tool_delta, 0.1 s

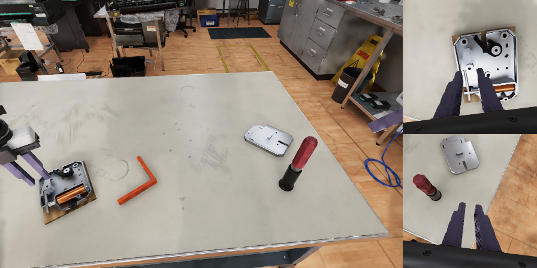R 416 304 339, -10 91 41, 92 -7 37, 18. L -487 504 323, 0 100 0, 82 0 57, 26. Base. Camera 1349, 0 70 71, 100 0 0

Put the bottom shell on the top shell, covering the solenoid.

R505497502500500499500 L499493500500500499500 B500500511
